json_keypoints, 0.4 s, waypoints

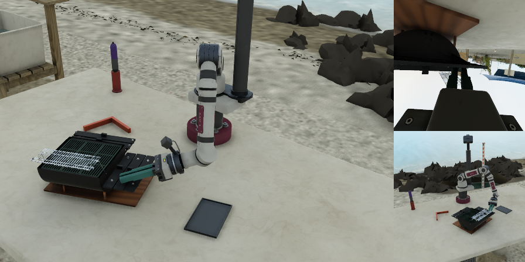R 492 73 94, 69 -67 -27, 69 72 -2, 6. Camera 1178 902 839, -68 -55 -49, -64 77 1
{"arm": {"points": [409.2, 153.6, 126.8, 482.7, 63.5, 94.3, 501.0, 82.5, 93.9]}}

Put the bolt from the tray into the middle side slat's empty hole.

{"arm": {"points": [409.1, 153.5, 124.1, 482.7, 63.4, 91.7, 501.0, 82.4, 91.2]}}
